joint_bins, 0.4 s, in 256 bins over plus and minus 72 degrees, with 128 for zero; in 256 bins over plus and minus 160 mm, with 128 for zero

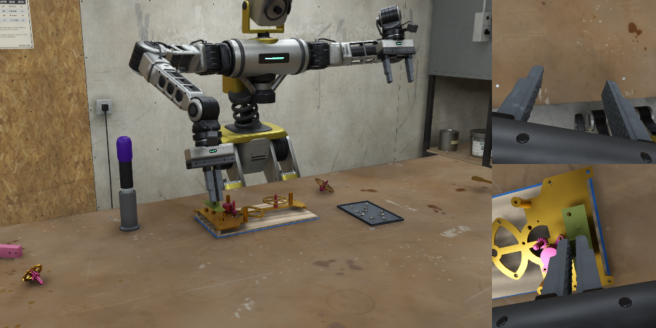R joints 99 60 -123 77 -86 50 21, 542 -425 69, 31 -1 -95, -5 -100 -1, 7. L joints 95 77 -67 125 -87 92 34, 397 289 300, 41 -11 -91, -26 -97 0, 62. Torso joints 366. Base. Camera 1587 -911 450, -85 46 -25, 48 88 -1

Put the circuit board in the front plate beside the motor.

126 127 128 127 128 127 128 0 128 128 128 128 128 128 128 144 128 128 128 128
